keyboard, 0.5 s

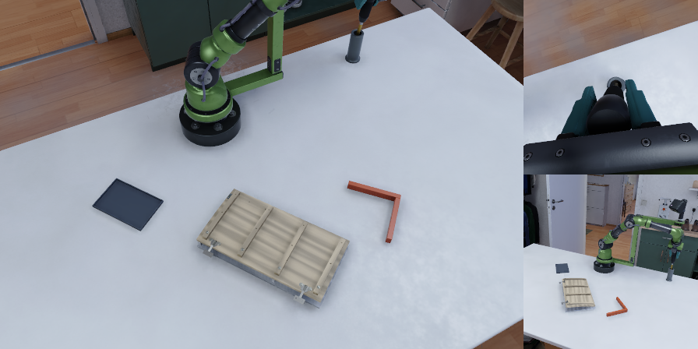R 291 753 1146, -17 88 44, 94 2 33, 39. Camera 967, 0 81 59, 100 0 0

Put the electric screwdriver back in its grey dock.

> a6 f47 w15 k7 l2 x39
